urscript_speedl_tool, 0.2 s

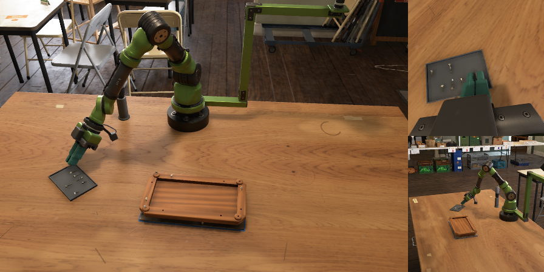R -433 787 870, -52 72 -46, -65 1 76, 6. Camera 830, 1 61 79, 100 -1 0

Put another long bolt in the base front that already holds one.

speedl(in_tool([-0.020, -0.131, -0.102, 0.24, -0.44, -0.23]), a=5)
rq_move(254)
